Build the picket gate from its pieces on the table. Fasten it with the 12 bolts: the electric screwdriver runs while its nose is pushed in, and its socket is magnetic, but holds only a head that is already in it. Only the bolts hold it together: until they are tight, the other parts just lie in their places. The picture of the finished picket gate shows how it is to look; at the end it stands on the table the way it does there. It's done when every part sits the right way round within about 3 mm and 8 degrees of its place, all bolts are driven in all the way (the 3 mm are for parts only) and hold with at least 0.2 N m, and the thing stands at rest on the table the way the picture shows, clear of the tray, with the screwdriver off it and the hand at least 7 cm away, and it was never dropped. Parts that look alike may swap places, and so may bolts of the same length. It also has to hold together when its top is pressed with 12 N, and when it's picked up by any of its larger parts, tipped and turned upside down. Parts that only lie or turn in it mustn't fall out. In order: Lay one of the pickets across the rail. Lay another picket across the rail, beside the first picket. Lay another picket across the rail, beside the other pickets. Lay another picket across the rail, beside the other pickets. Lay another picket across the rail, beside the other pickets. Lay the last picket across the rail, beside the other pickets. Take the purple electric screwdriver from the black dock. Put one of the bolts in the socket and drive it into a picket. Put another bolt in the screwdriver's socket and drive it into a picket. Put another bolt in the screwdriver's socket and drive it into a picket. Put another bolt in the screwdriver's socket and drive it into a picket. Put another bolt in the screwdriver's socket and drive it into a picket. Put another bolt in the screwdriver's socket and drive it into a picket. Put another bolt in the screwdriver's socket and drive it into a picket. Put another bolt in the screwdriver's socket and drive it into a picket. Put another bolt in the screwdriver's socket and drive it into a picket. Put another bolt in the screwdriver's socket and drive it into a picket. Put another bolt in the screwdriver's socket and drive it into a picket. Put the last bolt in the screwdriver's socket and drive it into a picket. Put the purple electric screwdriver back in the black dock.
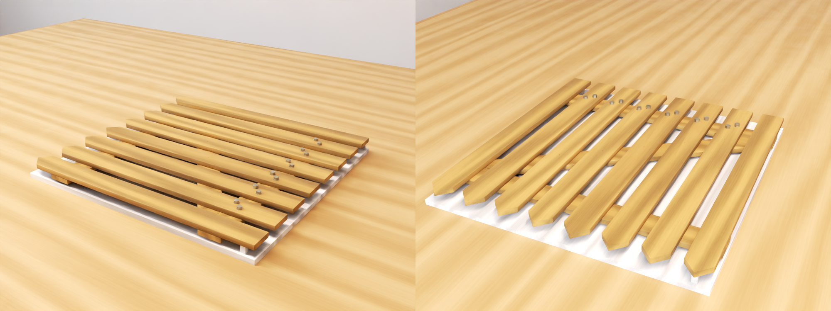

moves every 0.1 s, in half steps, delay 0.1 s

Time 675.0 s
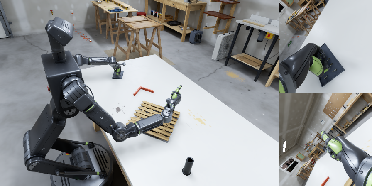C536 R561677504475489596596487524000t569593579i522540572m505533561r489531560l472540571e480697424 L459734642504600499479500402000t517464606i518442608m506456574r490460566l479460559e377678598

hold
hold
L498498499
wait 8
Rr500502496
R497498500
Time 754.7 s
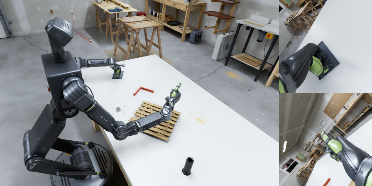C536 R561677509475489596596485523000t569593579i522538570m505532560r488529557l473539570e481697427 L459734637504600499476500403000t517464606i518442608m506457574r490460566l479461559e375682595

hold
hold
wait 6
R498498499
R497500497
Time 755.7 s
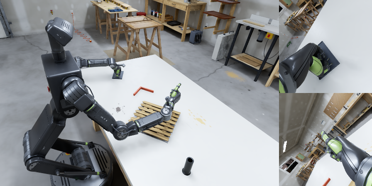C536 R561677509475489596596485523000t569593579i522538570m505532560r488529557l473539570e481697427 L459734637504600499476500403000t517464606i518442608m506457574r490460566l479461559e375682595

R497502495
hold
hold
hold
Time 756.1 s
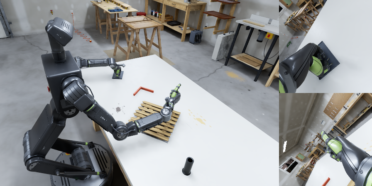C536 R561678509475489596596485523000t569593579i522538570m505532560r488529557l473539570e480697427 L459734637504600499476500403000t517464606i518442608m506457574r490460566l479461559e375682595

hold
hold
hold
hold
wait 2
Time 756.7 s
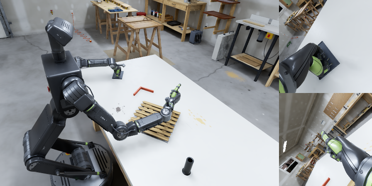C536 R561678509475489596596485523000t569593579i522538570m505532560r488529557l473539570e480697427 L459734637504600499476500403000t517464606i518442608m506457574r490460566l479461559e375682595

hold
hold
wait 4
R497502497
R496506499
